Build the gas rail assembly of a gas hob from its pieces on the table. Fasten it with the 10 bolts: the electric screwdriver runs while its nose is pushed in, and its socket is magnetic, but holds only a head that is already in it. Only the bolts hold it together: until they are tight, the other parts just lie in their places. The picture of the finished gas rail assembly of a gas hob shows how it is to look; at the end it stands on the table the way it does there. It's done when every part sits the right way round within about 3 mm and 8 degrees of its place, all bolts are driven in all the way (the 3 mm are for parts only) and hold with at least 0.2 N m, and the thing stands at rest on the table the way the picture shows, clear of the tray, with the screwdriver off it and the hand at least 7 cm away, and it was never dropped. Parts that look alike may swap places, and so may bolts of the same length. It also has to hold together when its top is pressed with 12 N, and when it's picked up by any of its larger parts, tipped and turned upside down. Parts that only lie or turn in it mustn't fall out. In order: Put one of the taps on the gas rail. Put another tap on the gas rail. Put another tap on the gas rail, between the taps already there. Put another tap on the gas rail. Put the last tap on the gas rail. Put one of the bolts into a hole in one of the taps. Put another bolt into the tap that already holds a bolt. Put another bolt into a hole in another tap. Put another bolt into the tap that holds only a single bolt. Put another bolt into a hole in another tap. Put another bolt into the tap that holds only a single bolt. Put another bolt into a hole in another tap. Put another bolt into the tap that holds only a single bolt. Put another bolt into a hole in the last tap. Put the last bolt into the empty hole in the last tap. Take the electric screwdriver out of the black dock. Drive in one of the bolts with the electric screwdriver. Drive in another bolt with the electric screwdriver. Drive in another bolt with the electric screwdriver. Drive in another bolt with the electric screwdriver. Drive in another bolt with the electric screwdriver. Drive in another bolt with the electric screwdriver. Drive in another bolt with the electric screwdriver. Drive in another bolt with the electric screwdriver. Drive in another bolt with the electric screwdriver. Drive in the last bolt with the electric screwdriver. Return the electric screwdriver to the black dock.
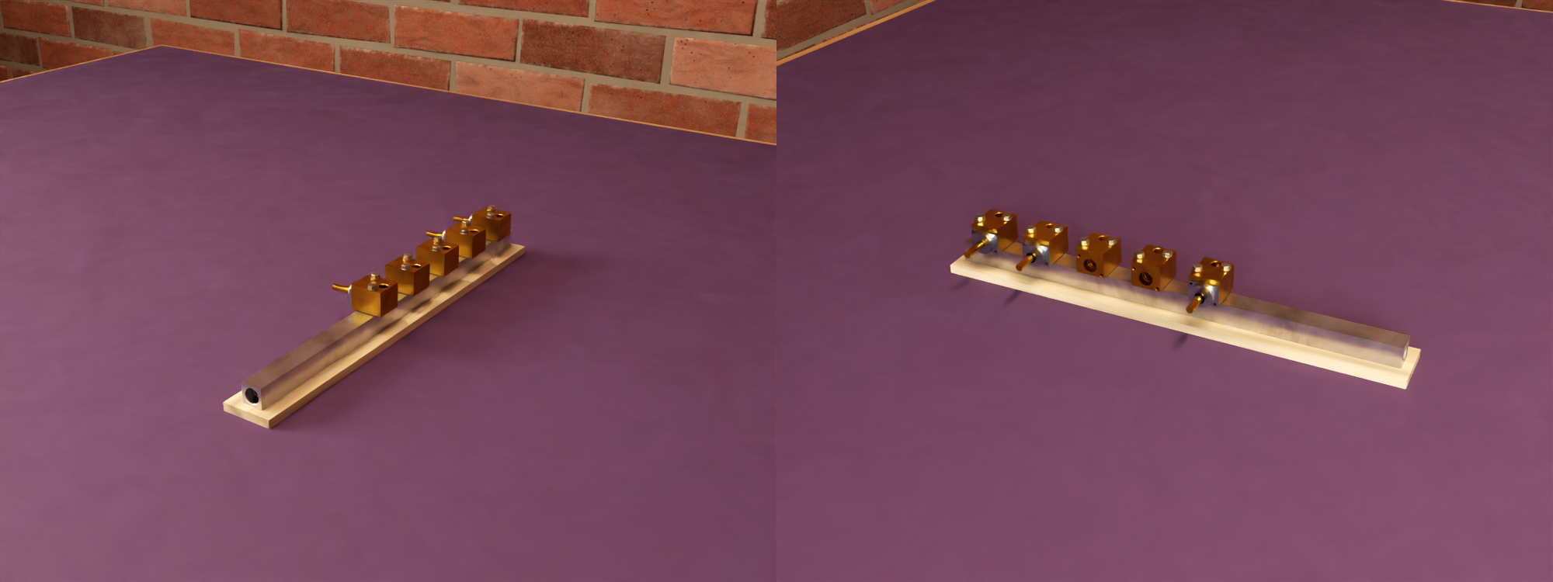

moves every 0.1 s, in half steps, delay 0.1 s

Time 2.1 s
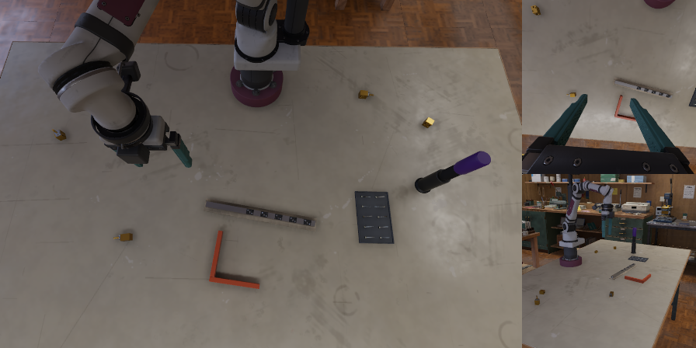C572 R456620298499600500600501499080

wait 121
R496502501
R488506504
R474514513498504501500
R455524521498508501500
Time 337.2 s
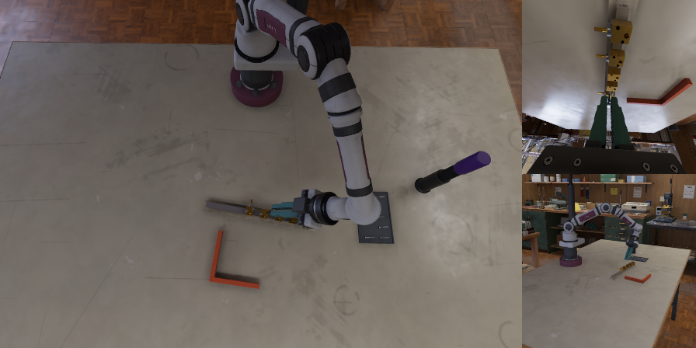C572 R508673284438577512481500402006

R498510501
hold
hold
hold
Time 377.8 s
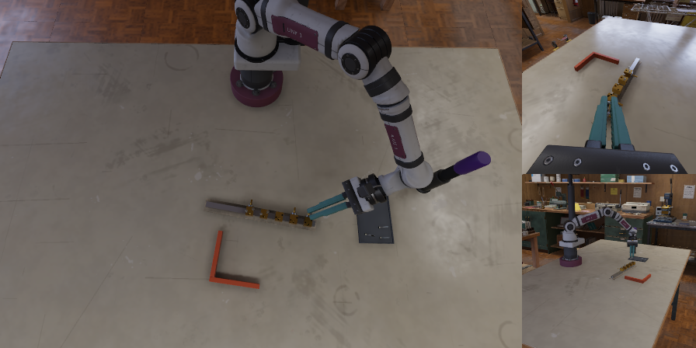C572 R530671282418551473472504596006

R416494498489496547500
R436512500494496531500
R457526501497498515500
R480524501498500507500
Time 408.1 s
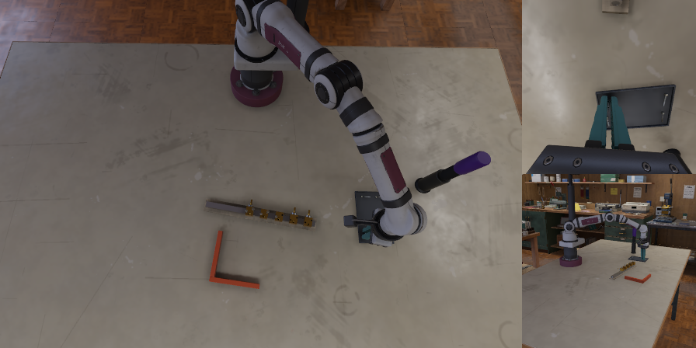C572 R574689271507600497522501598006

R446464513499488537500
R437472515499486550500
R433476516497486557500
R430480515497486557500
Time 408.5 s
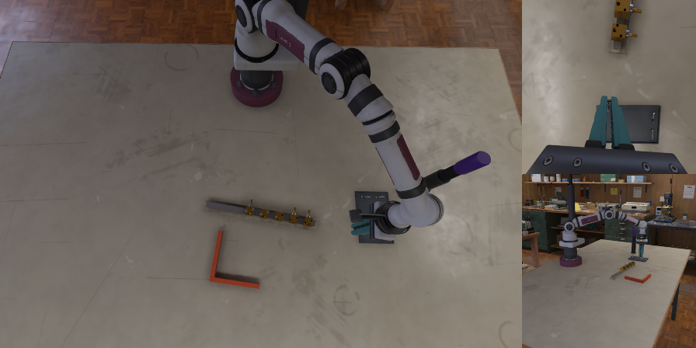C572 R562682274480598495512507599006

R430480515497484557500
R430480515497484557500
R430480515497484557500
R432480514497486557500
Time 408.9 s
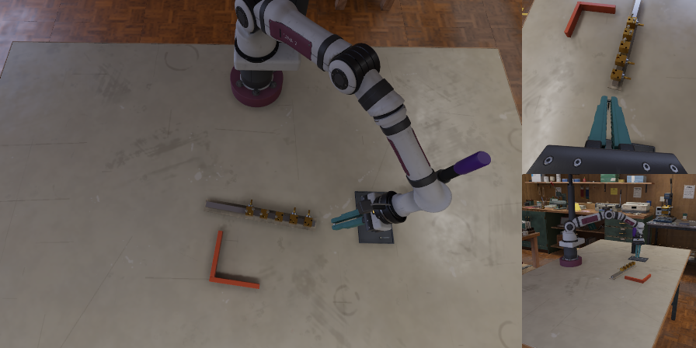C572 R547677277445583488496512599006

R430480512497486557500
R432482514497484557500
R433482516497484557500
R433482516496486555500
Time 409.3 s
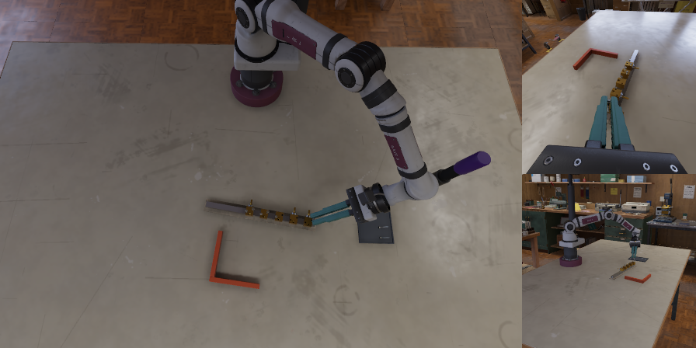C572 R532673279419554479481509598006

R430484515497486554500
R433492516499486550500
R446506513498490535500
R461518509498496520500
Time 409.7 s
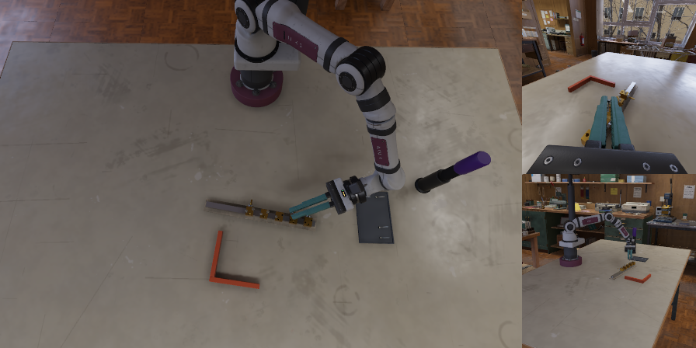C572 R518671282408523468468502595006

R478518505
R494512502
hold
R500502500
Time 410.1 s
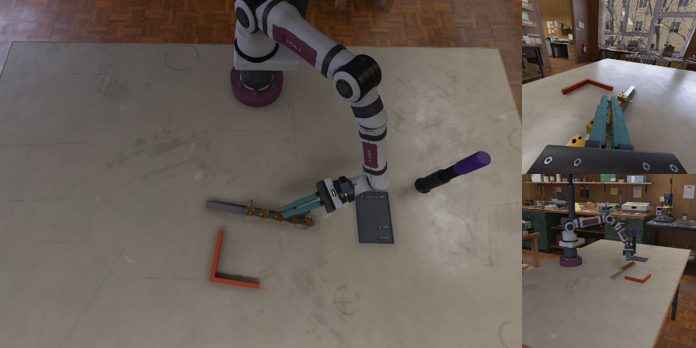C572 R514674283407517468467501594006

hold
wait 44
R502504499
R502506499
R502508499
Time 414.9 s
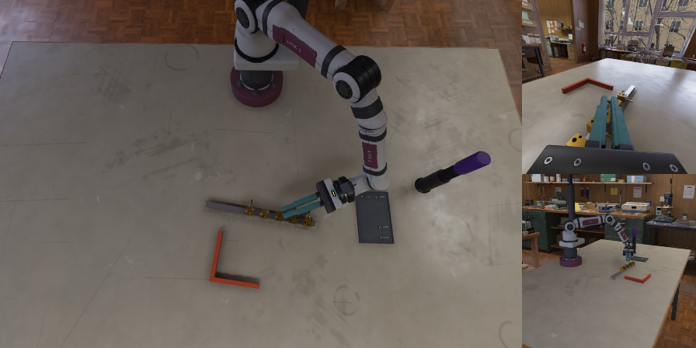C572 R515674283407517468467501595006

R500510500
R500508500
hold
hold
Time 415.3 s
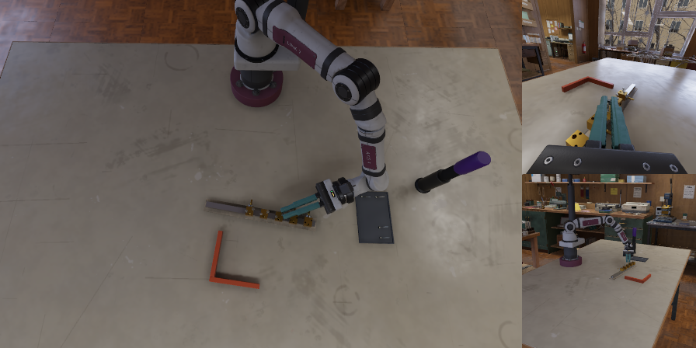C572 R515676283407517468467501594006

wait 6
R500504500
R500512500
R500516500
R500514500500498500514
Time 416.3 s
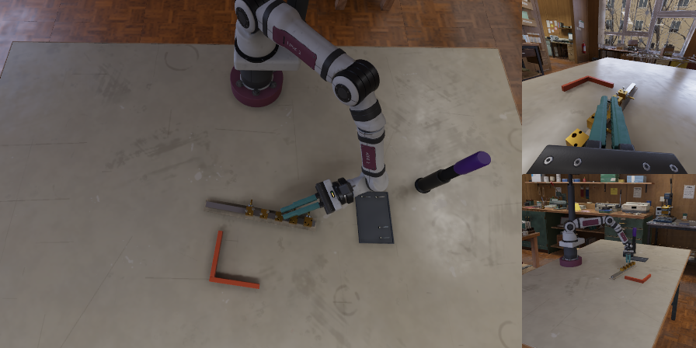C572 R515677283407517468467501595006

R500510500500498500507
R500506500
hold
hold
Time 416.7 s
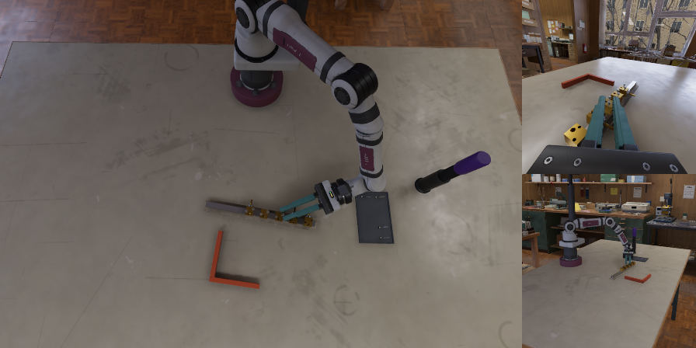C572 R515679283407517467467501594013

hold
hold
hold
hold
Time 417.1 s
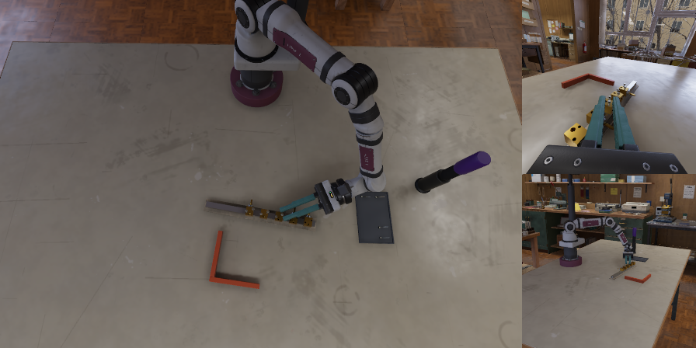C572 R515679283407517467467501594013

hold
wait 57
R500498500
R500494500
R506488501
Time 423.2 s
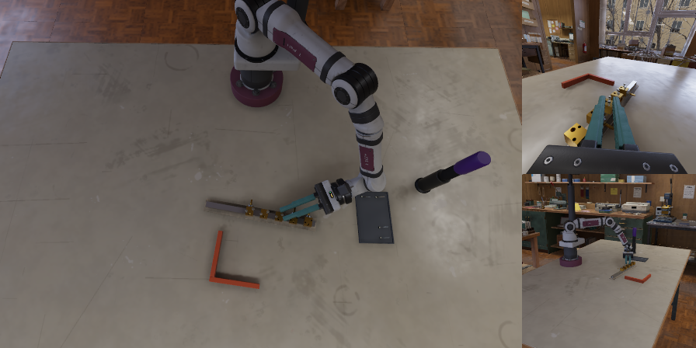C572 R515679283407517467467501594013

R519474505502500493500
R538466508505500483500
R555474514511500468500
R568490517516502453500
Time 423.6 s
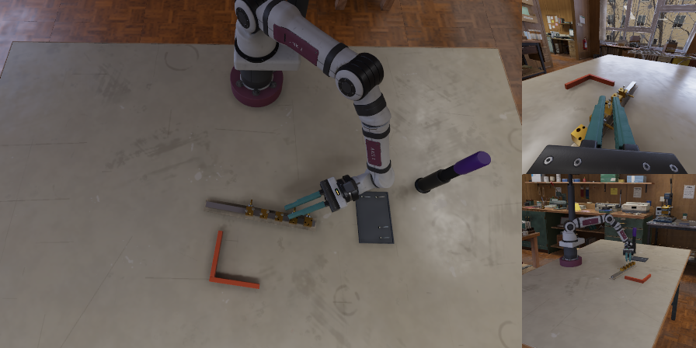C572 R519674284409523467466501594013

R572498519519502447500
R572500519519502447503
R573500518519502447500
R576500518517502445500
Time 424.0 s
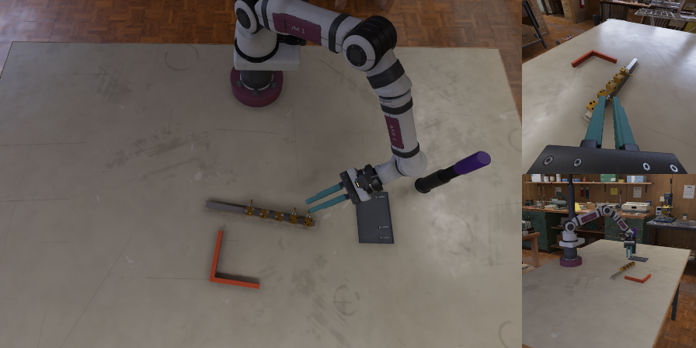C572 R534673288423557472467501594013

R575502519519502444496
R573502518519500444500
R574504515519500444500
R575506517519502444500
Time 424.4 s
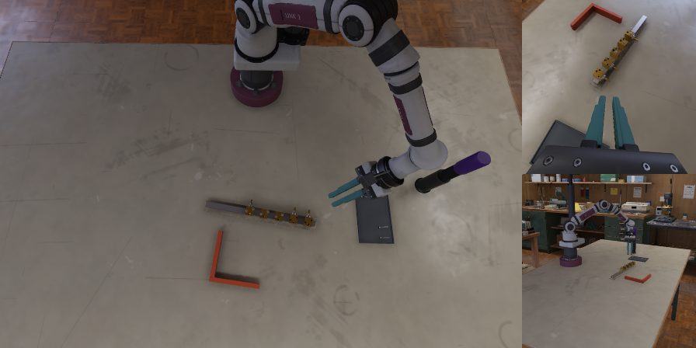C572 R550674292451586482469502595012

R573512518520502445500
R572518519520500445500
R568528517519500444500
R561536515517502448500
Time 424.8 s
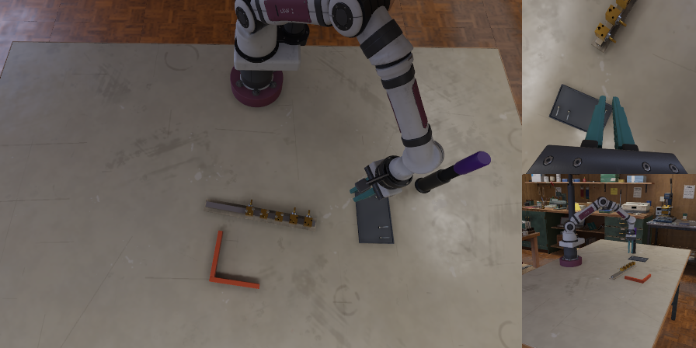C572 R566676296488599496470501595012

R542544507511502463500
R524548504505502478500
R510536502504500489500
R503520500
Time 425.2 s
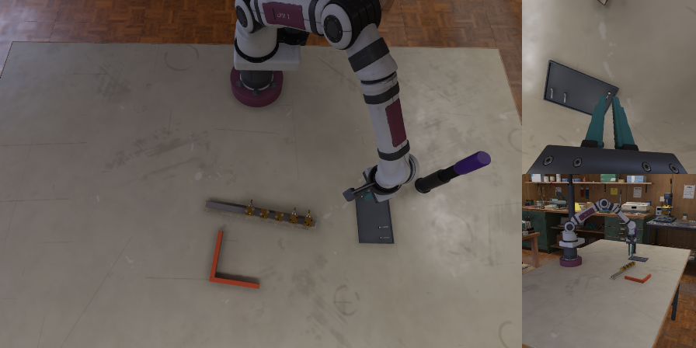C572 R576685298515599504471501596012

hold
hold
hold
hold
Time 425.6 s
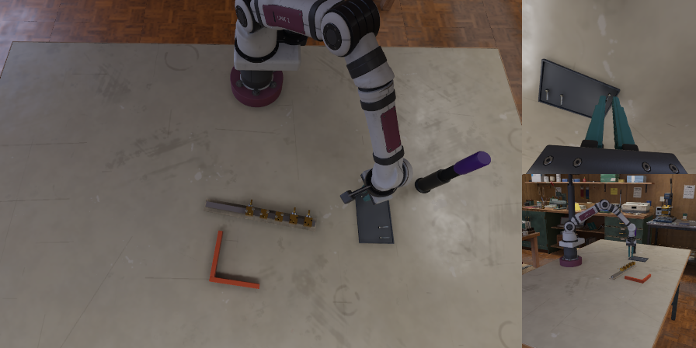C572 R576687298517598505471500596012

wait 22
R499502498
R497508500
R497514500
R498512501
R499508498
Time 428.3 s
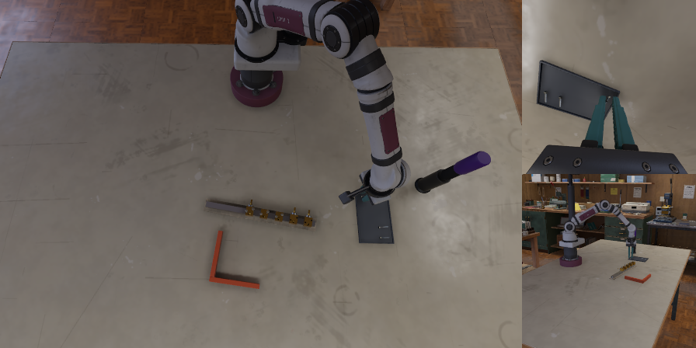C572 R576689298517598505471500596012

R499504493
R502500486
R502500483
R502500486
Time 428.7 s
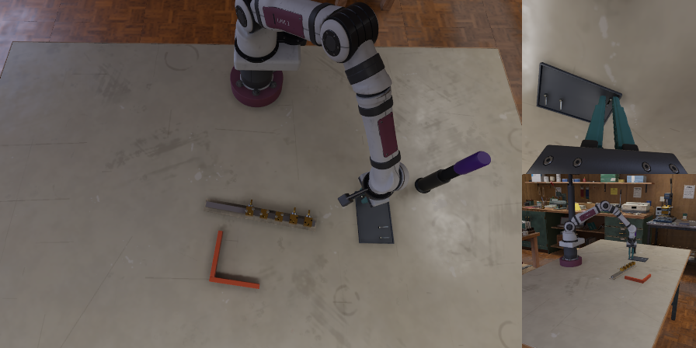C572 R576690297517598505471500596012

R501500492
hold
hold
hold
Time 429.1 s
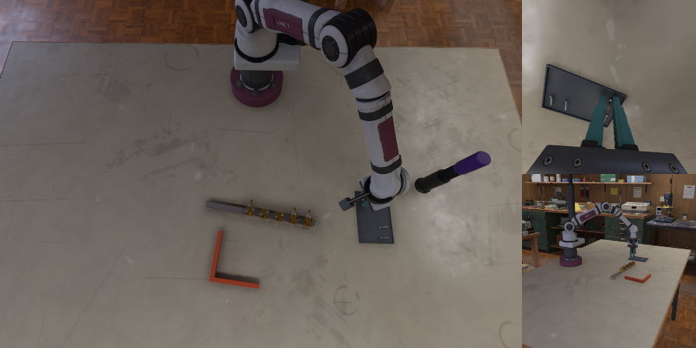C572 R576690295517598505471500596012

hold
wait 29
R500500500500502500500
R501500502499510498500
R503500503499516498500
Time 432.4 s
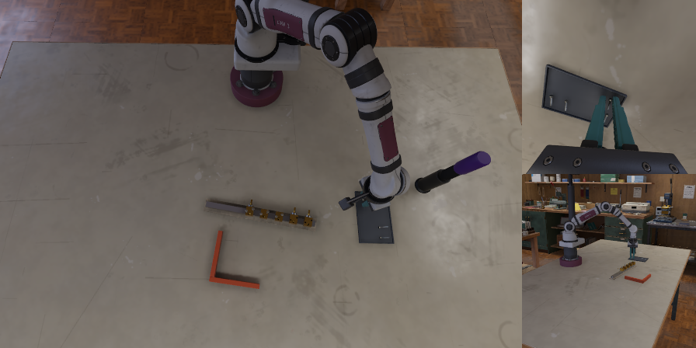C572 R576690295517598505472500596012

R501504502
R501506502501504502500
R500504500
R500502500500500500500
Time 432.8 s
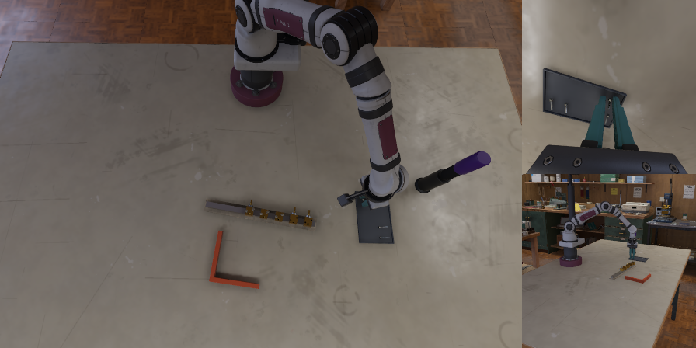C572 R576691295517598503478501598012

R500500500500500500488
hold
hold
hold
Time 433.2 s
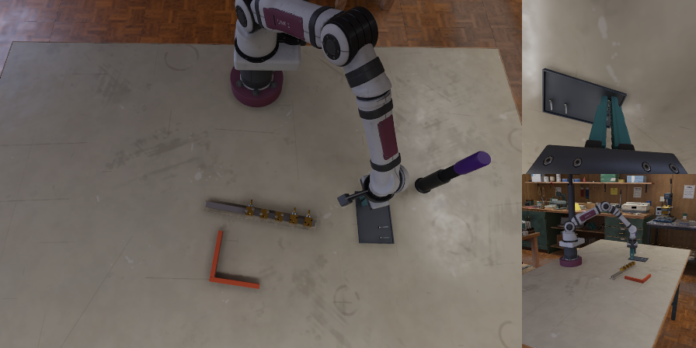C572 R576691295517598503478500598006

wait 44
R500498500
R499492498
R487478497497500505500
R474464493494498515500
R458464490490496529500
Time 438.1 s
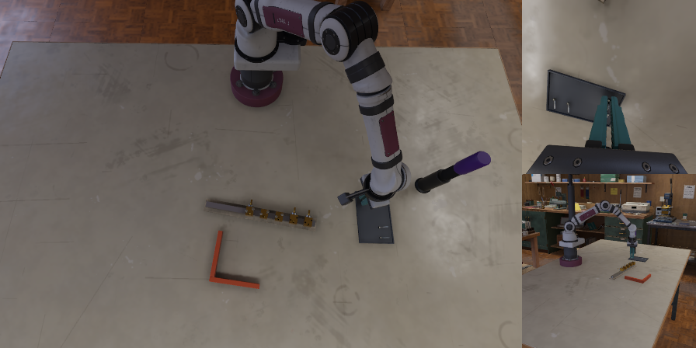C572 R574688295515599502478502598006

R445470486485494543500
R437476482481494549500
R435480480479492553500
R437482482479492553500
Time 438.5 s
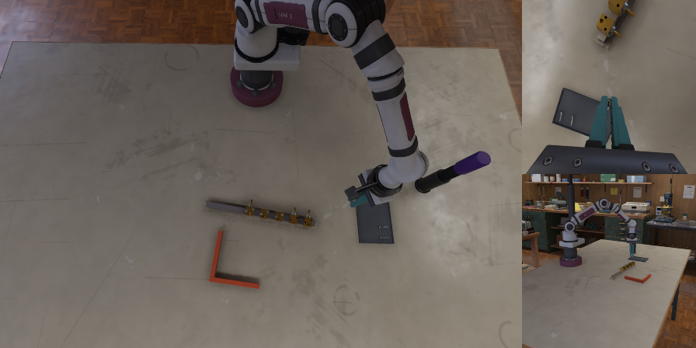C572 R562681291486599490473505596006

R437482482479494553500
R437482482480494552500
R437480482479494550500
R437482482477494552500
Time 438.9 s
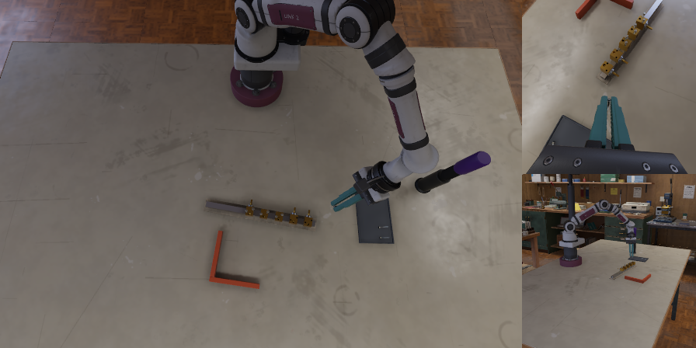C572 R549677288452584476465507594006

R437480482479492553500
R437482482480492552500
R438482483479494550500
R436484485477494552500
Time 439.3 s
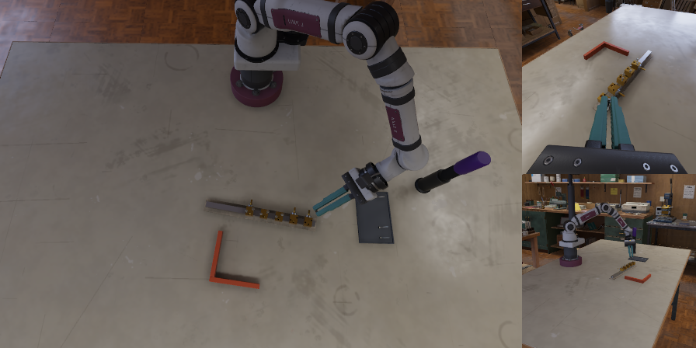C572 R535673284428558462458507590006

R435488483479492550500
R445500486485494538500
R460514489492496522500
R475518492496498511500
